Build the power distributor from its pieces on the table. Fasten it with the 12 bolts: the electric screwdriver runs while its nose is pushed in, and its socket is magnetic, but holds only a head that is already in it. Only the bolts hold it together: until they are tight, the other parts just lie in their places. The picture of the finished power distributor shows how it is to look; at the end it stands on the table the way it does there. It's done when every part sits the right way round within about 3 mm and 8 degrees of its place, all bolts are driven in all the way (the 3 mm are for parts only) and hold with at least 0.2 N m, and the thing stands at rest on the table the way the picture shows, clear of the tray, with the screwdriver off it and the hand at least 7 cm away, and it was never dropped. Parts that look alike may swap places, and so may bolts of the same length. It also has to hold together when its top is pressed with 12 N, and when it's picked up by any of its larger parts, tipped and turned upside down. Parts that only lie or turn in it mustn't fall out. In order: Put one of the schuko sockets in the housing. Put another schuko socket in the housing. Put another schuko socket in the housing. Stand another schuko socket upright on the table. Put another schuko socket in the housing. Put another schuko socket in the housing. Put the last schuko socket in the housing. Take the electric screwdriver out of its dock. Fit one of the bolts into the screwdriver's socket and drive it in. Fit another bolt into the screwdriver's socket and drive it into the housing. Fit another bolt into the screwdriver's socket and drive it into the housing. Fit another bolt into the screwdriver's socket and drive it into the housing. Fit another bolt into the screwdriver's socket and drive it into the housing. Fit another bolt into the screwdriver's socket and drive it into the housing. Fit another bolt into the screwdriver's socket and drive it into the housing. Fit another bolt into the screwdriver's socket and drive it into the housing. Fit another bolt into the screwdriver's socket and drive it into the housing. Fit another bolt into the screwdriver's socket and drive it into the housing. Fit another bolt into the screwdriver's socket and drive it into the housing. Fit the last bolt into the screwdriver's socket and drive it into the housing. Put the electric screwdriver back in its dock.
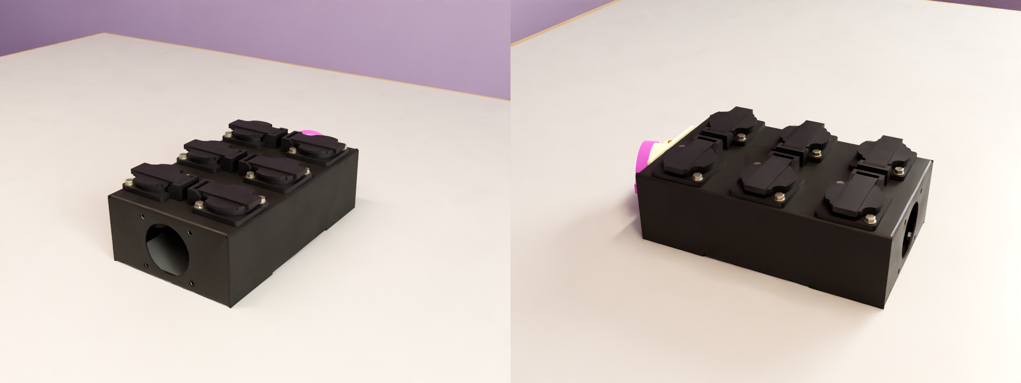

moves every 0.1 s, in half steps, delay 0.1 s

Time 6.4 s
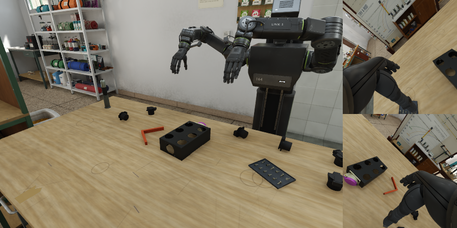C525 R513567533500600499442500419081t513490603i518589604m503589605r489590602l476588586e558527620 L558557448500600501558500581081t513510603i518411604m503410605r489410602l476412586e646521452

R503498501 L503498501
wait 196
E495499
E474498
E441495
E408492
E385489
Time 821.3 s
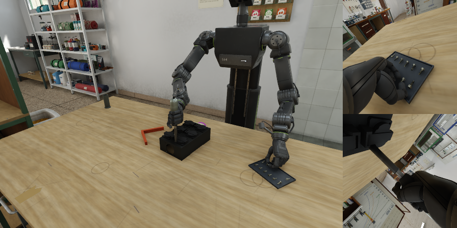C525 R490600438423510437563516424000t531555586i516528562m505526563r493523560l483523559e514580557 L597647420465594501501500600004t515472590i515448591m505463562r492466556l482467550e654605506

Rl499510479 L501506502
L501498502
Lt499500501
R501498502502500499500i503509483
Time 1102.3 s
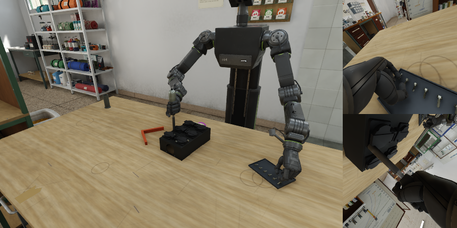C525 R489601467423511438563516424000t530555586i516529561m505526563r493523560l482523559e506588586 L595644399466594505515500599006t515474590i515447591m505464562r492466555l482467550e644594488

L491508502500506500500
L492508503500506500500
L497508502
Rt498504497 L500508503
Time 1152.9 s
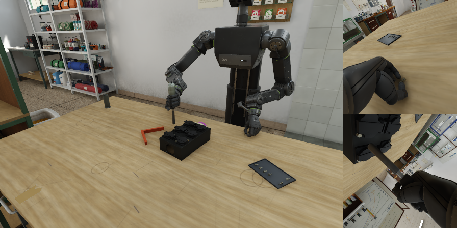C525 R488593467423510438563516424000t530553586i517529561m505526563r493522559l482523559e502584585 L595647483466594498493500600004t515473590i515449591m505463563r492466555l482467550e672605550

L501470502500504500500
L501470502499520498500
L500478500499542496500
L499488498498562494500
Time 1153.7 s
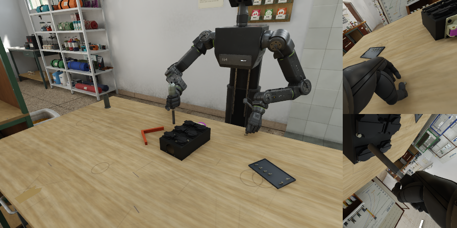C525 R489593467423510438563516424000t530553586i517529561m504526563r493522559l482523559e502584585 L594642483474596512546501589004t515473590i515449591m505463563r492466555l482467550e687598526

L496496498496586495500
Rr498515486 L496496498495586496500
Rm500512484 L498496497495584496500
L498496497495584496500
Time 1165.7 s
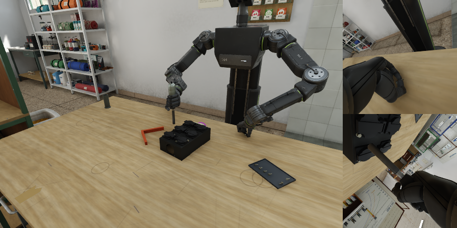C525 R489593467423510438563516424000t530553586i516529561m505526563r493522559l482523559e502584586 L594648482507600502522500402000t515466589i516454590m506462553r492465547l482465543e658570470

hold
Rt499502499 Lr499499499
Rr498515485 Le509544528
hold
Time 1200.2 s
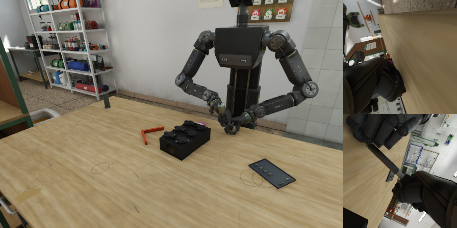C525 R558623468466547419592497460000t530553587i516529561m504526563r493523561l483523559e519596578 L572646485451554432581501442000t515465590i516456592m506462553r491464547l481465543e681598515

R502504503m500512484
R502504503r498514483
hold
R502504503
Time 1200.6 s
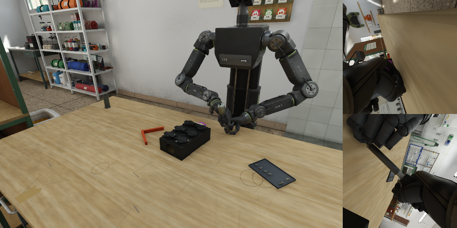C525 R558623468467548419592497460000t530553587i516529561m504526563r493523560l483523559e519596578 L572646485451554432581501442000t515465590i516456592m506462553r491464547l481465543e681598515

R502504503
Rm501512484
R504502502
hold
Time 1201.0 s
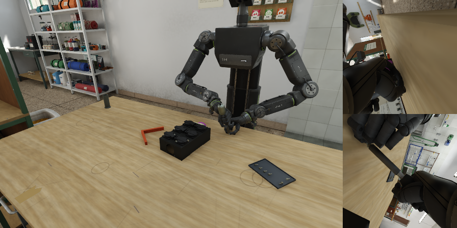C525 R558623467467548419592497460000t530553587i516529561m505526563r493523560l483523559e519596578 L572646485451554432581501442000t515465590i516456592m506462553r491464547l481465543e681598515

R504502505r499514483
R502502506
R500502507
Rm500512484
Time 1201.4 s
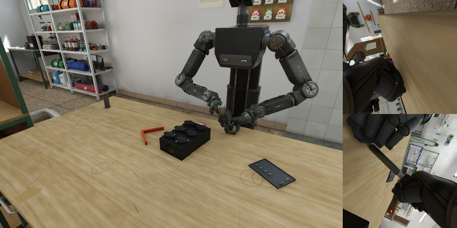C525 R558623468467548419592497460000t530553587i516529561m505526563r493523560l483523559e519596578 L572646485451554432581501442000t515465590i516456592m506462553r491464547l481465543e681598515

R499502506
R501504504
Rl499512479
R503500500
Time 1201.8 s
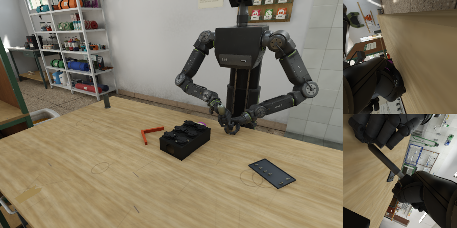C525 R558624468467548419592497460000t530553587i516529561m505526563r493523560l483523559e519596578 L572646485451554432581501442000t515465590i516456592m506462553r491464547l481465543e681598515

R503500500 Lt500496498i500504498
R504500502r498514482 Lm500500502r500500501l501500501
R505500504l498511479 Lr500500502l501500502
Rm499512484 L500498500m500500503r500501502l501501502
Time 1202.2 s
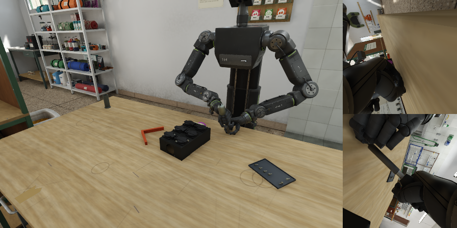C525 R558624468467548419592497461000t530553587i516529561m505526563r493522560l482523559e519596578 L572646485451554432581501442000t514465591i516456592m506463554r492464548l482465544e681598515

R502502503l499512479
R501502504
R501504504 Lr500500501
hold
Rm500512484
R502500503
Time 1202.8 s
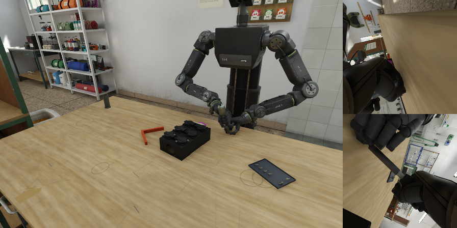C525 R558624468467548419592497460000t530553587i516529561m504526563r493522560l482523559e519597578 L572646485451554432581501442000t514465591i516456592m506463556r492465550l482466545e681598515

R502496503i499508484
hold
hold
hold
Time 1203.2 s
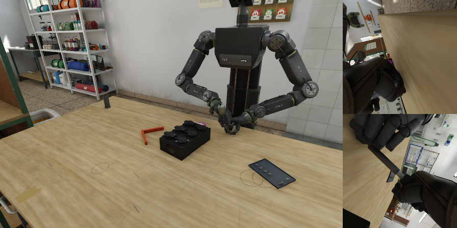C525 R558624468466547419592497460000t529553586i516529561m505526563r493522559l482523559e519597578 L573646485451554432581501442000t514465591i516456592m506463556r492465550l482466545e681598515

Rm501512484
Rt498503498
hold
Rt498504498i500507484r499515484
Rt498504498
Rt499503498
Rt499502499
hold
Rm500512484
Rt499502499r498515485
hold
hold
hold
hold
hold
hold
hold
Rm499512484r498515485
hold
hold
hold
hold
hold
Rm500512484
hold
hold
Rm501512483
hold
hold
hold
hold
hold
Rl498511478
hold
Rl499512478
hold
hold
Rm500512484
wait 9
Rm499512483
hold
hold
hold
hold
hold
Rm500512484
hold
Ri501507483
Rm501512483
hold
hold
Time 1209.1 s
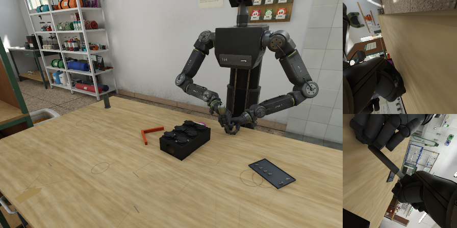C525 R558624468466547419592497460000t530553586i517529561m504526563r493522560l482523559e519597578 L573646485451554432581501442000t514465591i516456592m506463556r492465550l482466545e681598515

hold
hold
Ri500507484
hold
hold
Rm500512484
hold
hold
hold
hold
hold
Rm499512484
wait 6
Rm500512483
hold
hold
hold
Rm501512484
hold
hold
L500500500t501497499i501502499
Rl500512478 Lt500499500i500501500
Ri499507484l499512478 L499500498t500501500i500499500
R502498503 Lt500502500i500498500
Lt500503500i500498500
Rm500512483 Lt500503500i499497500
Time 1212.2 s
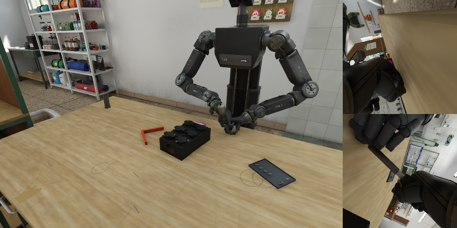C525 R558624468466547419592497460000t530553586i516529561m505526563r493522560l482523559e519597578 L572646485451554432581501442000t514467591i516454592m506462556r492465550l482466545e681598515

hold
Li499498500
Rr498515486 Lt500503500i499496500m500500501l500500501
R501496504t498503498 Lt500503500m500500502r500500502l500500502
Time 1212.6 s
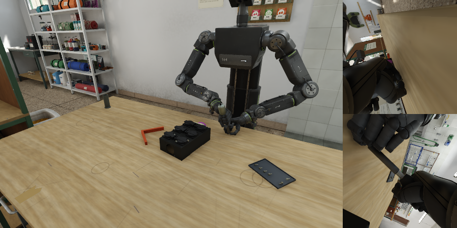C525 R558624468466547419592497460000t530553586i516529561m505526563r493523561l482523559e519597578 L572646485451554432581501442001t514470591i515450592m506462556r492465550l482466545e681598515

R500494503m499512484 Lt500503500l500500503
R498490501 Li500499500m500501504
R496484498t499502499r498514484 L502498503m500501504r500500502
R493478498 Lm500500502l500500501
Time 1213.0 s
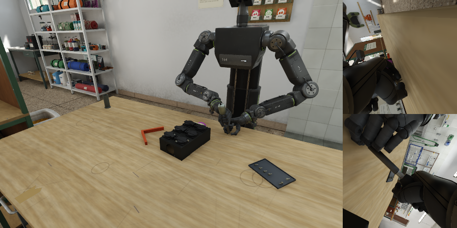C525 R558623468466547419592497460000t530553586i516529561m504526563r493523561l482523559e519596578 L572646485451554432581501442004t514472591i515449592m506463560r492465552l482466548e681598515

R489472496i500507484 L501494504m500500502r500500502l500500501
R483464488 L504476509l500500501
R475452483 L508462511502498499500r500501502l500501502
R470434483498502501500m500512484 L513456500505488496500
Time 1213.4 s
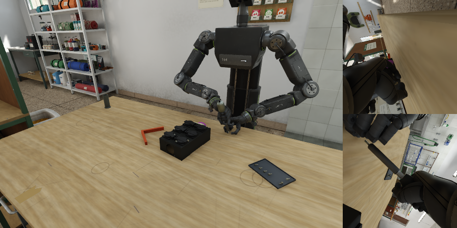C525 R555616465466547419592497460000t530553586i516529561m504526563r492523561l482523559e516593576 L573642486451554432582501442004t514473591i515449592m506464562r492466555l482467550e683598515

R466416491496506505500r499514483 L516464481514476492500t500501500i500499500
R464398502493510508500 L517474450524456489500
R457388512493514510500m501512484 L518484424535440487500
R441398521489520516500 L521490407543428488500t500501500
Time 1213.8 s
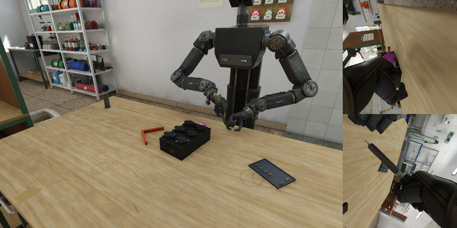C525 R549602465461543419590499456000t530553586i516529561m505526563r493523560l482523559e510589575 L576639479468565431592502460005t514473591i515448592m506463562r492466555l482467550e681600520

R423422527487526520500 L524492398546424491500e423542530
R401456534485532526500 L524494395549424496500
R385482536483538530500 L522492396548424501500
R374498539482540536500 L525492397548424504500
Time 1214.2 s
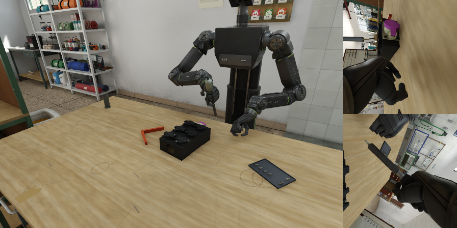C525 R534592470443530424581506442000t530553586i516529561m505526563r493523560l482523559e508588581 L581639462498583445600504503006t514474591i515448592m506463562r492466555l482467550e669606523

R379504538485540536500 L525492397548424507500
R401504534488534531500m499512484r498514483 L527492395547426513500
R427504526492526523500 L525492397543426518500
R459502515 L527494395541426525500
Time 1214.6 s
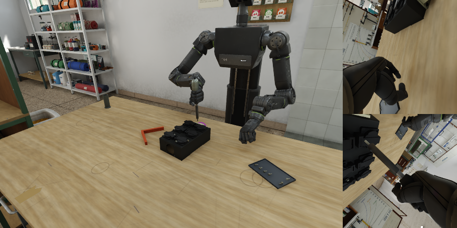C525 R515592475425513435566514427000t530553586i516529561m504526563r493523560l482523559e509592590 L586638445511596473589503546006t514474591i515448592m506463562r492466555l482467550e655608518

L528496397537424530500e442490446
R495498504500504503500r498514482 L530496396535424534500
L532496396532424533500e457480442
L532496396529426539500e469476441
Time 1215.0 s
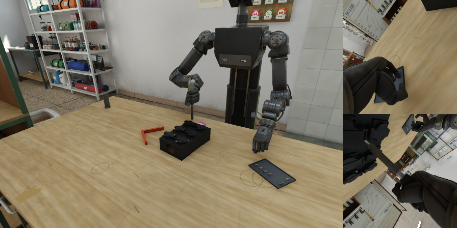C525 R513592476423510437563516424000t530553586i516529561m504526563r493523560l482523559e509592591 L591638426497600499556502583006t514474591i515448592m506463562r492466555l482467550e645607509

Rr499514482 L532496396523424541500
L532496396518424544500
L530500406514430542500
L523510431509446533500e479482468
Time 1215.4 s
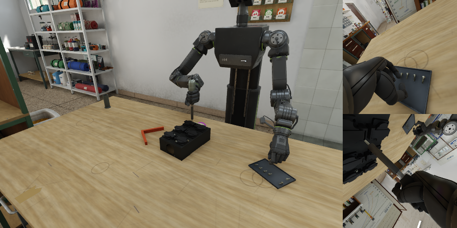C525 R513592476423510438563516424000t530553586i516529561m504526563r493523560l482523558e509592591 L595638411475597505521500598006t514474591i515448592m506463562r492466555l482467550e640603501

Rm500512484 L515518456506464521500
L510516480
Rl499512479 L504508492498492504500
L503504500
